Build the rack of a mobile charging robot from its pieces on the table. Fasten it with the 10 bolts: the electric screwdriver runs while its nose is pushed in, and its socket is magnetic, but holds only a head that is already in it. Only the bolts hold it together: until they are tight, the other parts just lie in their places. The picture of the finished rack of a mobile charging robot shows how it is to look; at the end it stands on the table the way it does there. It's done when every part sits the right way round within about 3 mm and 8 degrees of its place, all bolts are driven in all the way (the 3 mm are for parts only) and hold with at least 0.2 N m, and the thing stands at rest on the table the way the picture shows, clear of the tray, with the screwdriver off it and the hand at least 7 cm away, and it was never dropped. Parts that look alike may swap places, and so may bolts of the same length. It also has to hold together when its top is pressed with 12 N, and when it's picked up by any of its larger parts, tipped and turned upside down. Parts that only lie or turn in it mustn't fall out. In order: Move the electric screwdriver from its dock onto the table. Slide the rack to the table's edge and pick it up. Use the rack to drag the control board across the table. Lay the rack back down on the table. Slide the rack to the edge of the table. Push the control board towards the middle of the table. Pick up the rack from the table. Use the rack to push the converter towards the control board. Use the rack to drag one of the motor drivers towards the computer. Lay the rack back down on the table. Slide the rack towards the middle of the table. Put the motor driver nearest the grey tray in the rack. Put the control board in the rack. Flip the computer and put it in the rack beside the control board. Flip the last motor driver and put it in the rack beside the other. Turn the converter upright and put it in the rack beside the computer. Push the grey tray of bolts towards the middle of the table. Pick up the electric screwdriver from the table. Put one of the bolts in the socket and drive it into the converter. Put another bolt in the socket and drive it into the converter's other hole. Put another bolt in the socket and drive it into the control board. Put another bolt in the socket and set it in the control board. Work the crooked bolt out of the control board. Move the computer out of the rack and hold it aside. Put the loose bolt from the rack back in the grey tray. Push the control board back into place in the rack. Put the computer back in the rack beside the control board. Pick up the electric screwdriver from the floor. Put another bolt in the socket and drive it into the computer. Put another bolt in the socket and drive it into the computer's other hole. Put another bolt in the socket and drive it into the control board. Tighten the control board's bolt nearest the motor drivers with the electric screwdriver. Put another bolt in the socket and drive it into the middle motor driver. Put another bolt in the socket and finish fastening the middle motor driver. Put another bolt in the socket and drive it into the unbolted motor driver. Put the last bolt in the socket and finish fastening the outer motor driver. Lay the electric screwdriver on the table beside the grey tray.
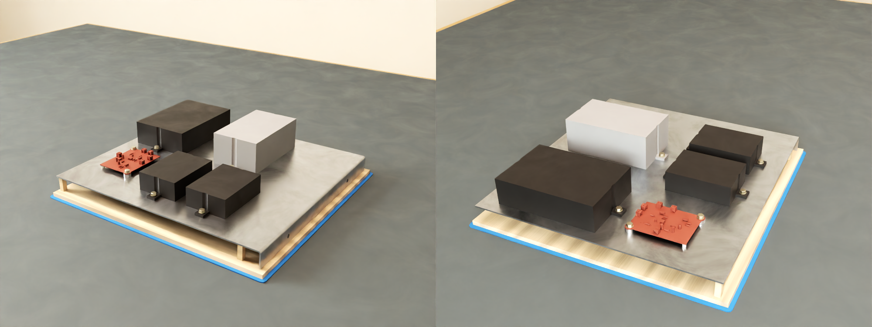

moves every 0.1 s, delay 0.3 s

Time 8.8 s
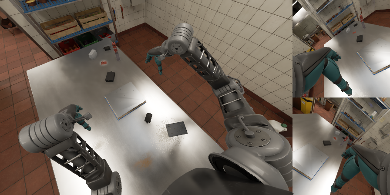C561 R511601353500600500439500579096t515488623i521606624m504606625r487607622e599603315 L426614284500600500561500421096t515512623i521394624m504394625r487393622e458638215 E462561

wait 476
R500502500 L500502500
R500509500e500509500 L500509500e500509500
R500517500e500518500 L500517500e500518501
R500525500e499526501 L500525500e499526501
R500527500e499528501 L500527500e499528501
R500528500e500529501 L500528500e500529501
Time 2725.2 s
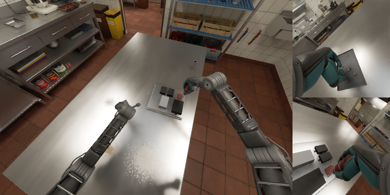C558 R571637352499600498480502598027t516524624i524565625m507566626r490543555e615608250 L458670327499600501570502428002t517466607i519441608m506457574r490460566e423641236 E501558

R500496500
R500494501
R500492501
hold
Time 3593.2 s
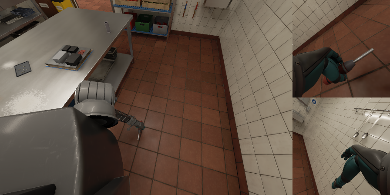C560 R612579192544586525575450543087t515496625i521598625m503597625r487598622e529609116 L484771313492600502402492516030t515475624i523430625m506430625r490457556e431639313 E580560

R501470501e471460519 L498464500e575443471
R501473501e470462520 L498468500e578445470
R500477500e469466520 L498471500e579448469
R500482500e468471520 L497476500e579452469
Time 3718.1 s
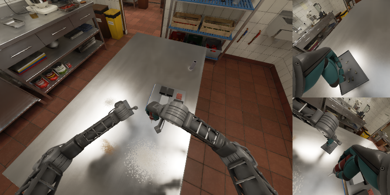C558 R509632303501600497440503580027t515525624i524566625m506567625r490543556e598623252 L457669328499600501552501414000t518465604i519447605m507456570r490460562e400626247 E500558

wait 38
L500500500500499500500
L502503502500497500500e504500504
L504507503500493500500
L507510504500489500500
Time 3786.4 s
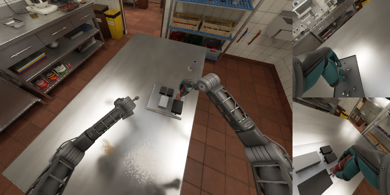C558 R564639350499600495480505598027t515525624i524566625m506567625r490543556e615608252 L455669335499600501579502438002t517465606i518441608m506457574r490460566e412628253 E500558

hold
R500506499
hold
hold
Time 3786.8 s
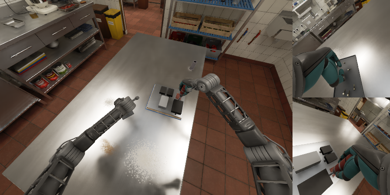C558 R564639350499600495480505598027t515524624i524566625m506567625r490543556e615608252 L455669335499600501579502438002t517465606i518441608m506457574r490460566e412628253 E500558

hold
R500506499
hold
hold
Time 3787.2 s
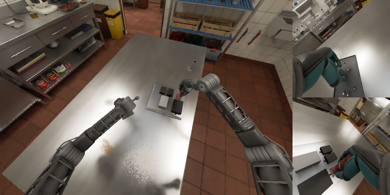C558 R564639350499600495480505598027t515524624i524566625m506567625r490543556e615608252 L455669335499600501579502438002t517465606i518441608m506457574r490460566e412628253 E500558

hold
R500506499
hold
hold
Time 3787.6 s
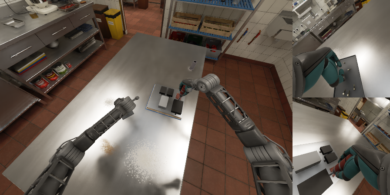C558 R564639350499600495480505598027t515524624i524566625m506567625r490543556e615608252 L455669335499600501579502438002t517465606i518441608m506457574r490460566e412628253 E500558

R500506499
hold
hold
R499506499
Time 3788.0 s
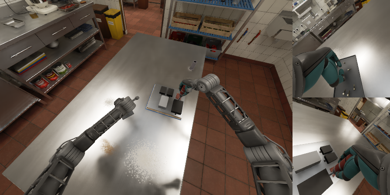C558 R564639350499600495480505598027t515524624i524566625m506567625r490543556e615608252 L455669335499600501579502438002t517465606i518441608m506457574r490460566e412628253 E500558

hold
R500506499
R500506499
hold
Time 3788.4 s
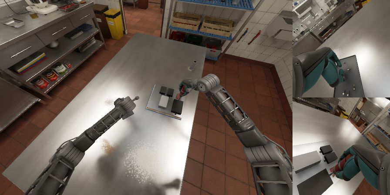C558 R564640350499600495480505598027t515524624i524566625m506567625r490543556e615608252 L455669335499600501579502438002t517465606i518441608m506457574r490460566e412628253 E500558

hold
hold
hold
hold
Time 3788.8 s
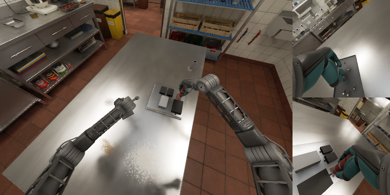C558 R564640350499600495480505598027t515524624i524566625m506567625r490543556e615608252 L455669335499600501579502438002t517465606i518441608m506457574r490460566e412628253 E500558

R501506499t512532489i497488496e481527495
hold
Ri497486495
hold
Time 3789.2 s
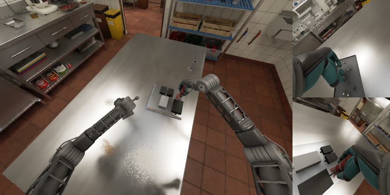C558 R564640350499600495479505598027t512524624i524565625m507567625r490543556e615608252 L455669335499600501579502438002t517465606i518441608m506457574r490460566e412628253 E500558

hold
hold
hold
hold
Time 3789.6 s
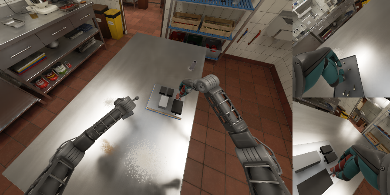C558 R564640350499600495480505598027t515524624i523566625m506566625r490543556e610615251 L455669335499600501579502438002t517465606i518441608m506457574r490460566e412628253 E500558

R500506499
hold
hold
hold
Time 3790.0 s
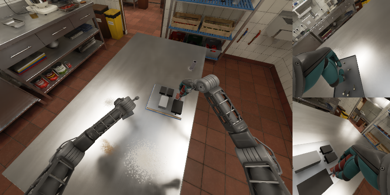C558 R564640350499600495480505598027t515524624i523566625m506566625r490543556e610615251 L455669335499600501579502438002t517465606i518441608m506457574r490460566e412628253 E500558

Rt504532488
hold
hold
hold
hold
R500507498
hold
R500506498
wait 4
Rt503532489e492510497
hold
hold
R499507499t503525493i499489497m500491497
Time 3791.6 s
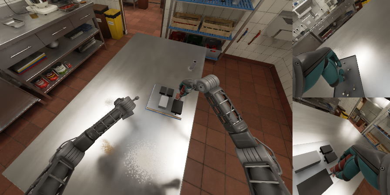C558 R565640350499600495480505598027t515524624i523566625m506566625r490543556e610615251 L455669335499600501579502438002t517465606i518441608m506457574r490460566e412628253 E500558

R499504498500500499500t501509498i500496499m500497499
R498501498t500499500i500501500m500501500
R498498497500500499500t500497500i499503500m500503500
R498497497499500499500t500497500i499504500m500503500
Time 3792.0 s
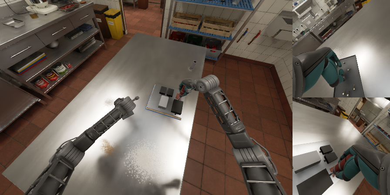C558 R564640350499600495480505598027t515523624i523566625m506566625r490543556e608617250 L455669335499600501579502438002t517465606i518441608m506457574r490460566e412628252 E500558

R499498498
Ri500501500m500501500
R500503500r500499502
R500506500t500501500m500501500r500499503
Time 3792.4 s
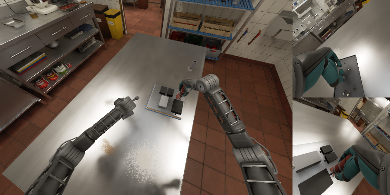C558 R564639349500600495480505598034t515520624i522569625m506570625r490543556e608616251 L455669335499600501579502438002t517465606i518441608m506457574r490460566e412628253 E500558

Rr500499503
R500503499
R500503499i501496500m500495500r500499508
hold
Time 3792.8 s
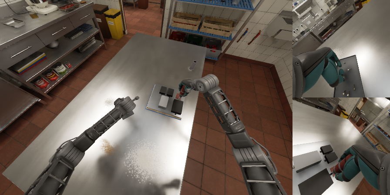C558 R564639350500600495480505598035t515520624i522570625m506571625r490542558e608617251 L455669335499600501579502438002t517465606i518441608m506457574r490460566e412628253 E500558

Ri501496500m500495500
Rt500501500i501500500m500499500
Rt501513498i499496499m500495498r500500499
Rt502524494i498490497m500490496r500500497
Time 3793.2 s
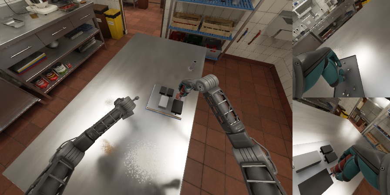C558 R564640350500600495480505598032t515521624i523567625m506568625r490541565e608617251 L455669335499600501579502438002t517465606i518441608m506457574r490460566e412628253 E500558

Rt503531490i498485496m499485494
Rr500500497
Rt503530490i498485495m499484494r500500497
Rm500485494
Rr500500497
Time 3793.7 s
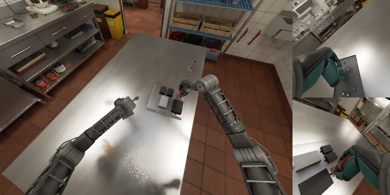C558 R564640349500600495480505598028t515524624i523566625m506567625r490541564e608617251 L455669335499600501579502438002t517465606i518441608m506457574r490460566e412628253 E500558

hold
Rr500501497
Rr500501497
hold
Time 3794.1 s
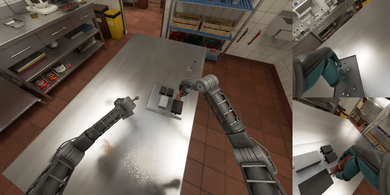C558 R564640350500600495480505598027t515524624i523565625m505566625r490541560e608617251 L455669335499600501579502438002t517465606i518441608m506457574r490460566e412628253 E500558

Rr500501498
hold
Rr500501499
R500502499t502531490
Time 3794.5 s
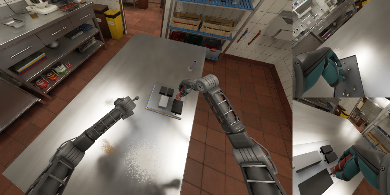C558 R564640350500600495480505598027t515524624i523565625m506566625r490542556e608617251 L455669335499600501579502438002t517465606i518441608m506457574r490460566e412628253 E500558

R500499499
R500495499
R500493499
R500489500
R500485501t503530490m500484493
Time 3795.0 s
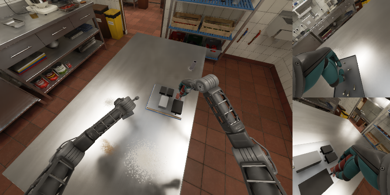C558 R564639349500600495480505598027t515524624i523566625m506566625r490543555e608617251 L455669335499600501579502438002t517465606i518441608m506457574r490460566e412628253 E500558

R500486501
R500484500
R500480500 L500500500
R500477501
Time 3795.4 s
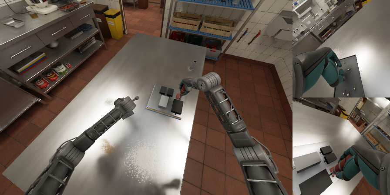C558 R564635349500600495480505598027t515524624i523566625m506567625r490543555e608616252 L455669335499600501579502438002t517465606i518441608m506457574r490460566e412628253 E500558

R500478501
R500484501
hold
hold
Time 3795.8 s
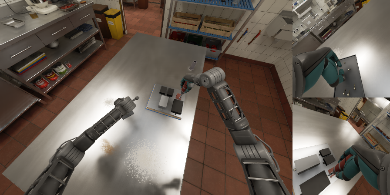C558 R564628349500600495480505598027t515524624i523566625m506567625r490543555e608613254 L455669335499600501579502438002t517465606i518441608m506457574r490460566e412628253 E500558

hold
hold
hold
hold
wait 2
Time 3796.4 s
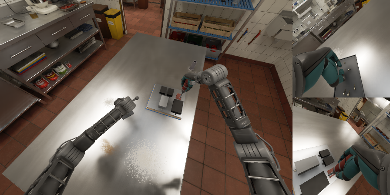C558 R564625349500600494480505598027t515524624i523566625m506567625r490543555e608612255 L455669335499600501579502438002t517465606i518441608m506457574r490460566e412628253 E500558

hold
hold
hold
hold
hold
hold
hold
hold
hold
hold
hold
hold
hold
hold
hold
hold
hold
hold
hold
hold
hold
hold
hold
hold
hold
hold
hold
hold
hold
hold
hold
hold
hold
hold
hold
hold
hold
hold
hold
hold
Rt503530489
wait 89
R499501503
R496506508501500500500
R493511514
R491514517
R491514517501500501500
R492513516
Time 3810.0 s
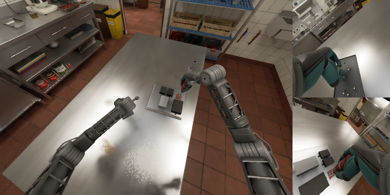C558 R563627351500600495480505598027t515524624i523566625m506567625r490543555e607612256 L455669335499600501579502438002t517465606i518441608m506457574r490460566e412628253 E500558

R495509513
R497504507
hold
hold
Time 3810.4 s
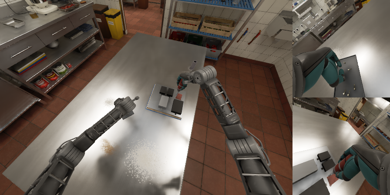C558 R559633358499600496480504598027t515524624i523566625m506567625r490543555e602613259 L455669335499600501579502438002t517465606i518441608m506457574r490460566e412628253 E500558

hold
hold
hold
hold
